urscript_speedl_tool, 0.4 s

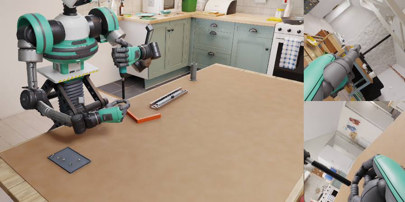R -113 503 1133, 44 -17 88, 89 -4 -45, 0, tips 17 40 106, 19 52 108, 7 45 63, -10 43 56, -22 41 51. L -175 283 1129, -100 -5 -5, -6 3 100, 0, tips 65 -96 79, 22 -46 82, 5 -44 82, -11 -38 79, -29 -51 78. Base. Camera 658, 0 41 91, 100 -1 0

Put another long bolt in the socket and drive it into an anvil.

speedl(in_tool([0.004, -0.002, 0.001, 0.00, 0.00, 0.00]), a=5) # right
rq_move(255) # right
set_thumb([0.000, 0.000, 0.000]) # right
set_index([0.000, 0.000, 0.000]) # right
set_middle([0.000, 0.000, 0.000]) # right
set_ring([0.000, 0.000, 0.000]) # right
set_little([0.000, 0.000, 0.000]) # right
speedl(in_tool([0.000, 0.000, 0.000, 0.00, 0.00, 0.00]), a=5) # left
rq_move(255) # left
set_thumb([0.000, 0.000, 0.000]) # left
set_index([0.000, 0.000, 0.000]) # left
set_middle([0.000, 0.000, 0.000]) # left
set_ring([0.000, 0.000, 0.000]) # left
set_little([0.000, 0.000, 0.000]) # left
set_base([0.000, 0.000, 0.000])
